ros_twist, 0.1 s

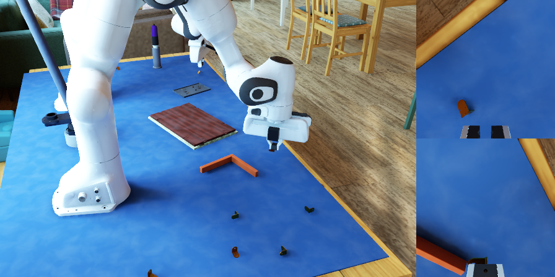R 593 -386 79, -2 0 -100, 81 -58 -1, 0. L 607 496 62, 0 0 -100, -57 -82 0, 10. Camera 60 -1442 758, 25 84 -49, 96 -29 -2

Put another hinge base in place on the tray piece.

right_twist: {linear: {x: -0.071, y: 0.215, z: 0.006}, angular: {x: -0.06, y: 0.07, z: -0.50}}
right_gripper: {position: 0.000}
left_twist: {linear: {x: -0.003, y: 0.000, z: -0.054}, angular: {x: 0.00, y: 0.00, z: 0.00}}
left_gripper: {position: 0.010}
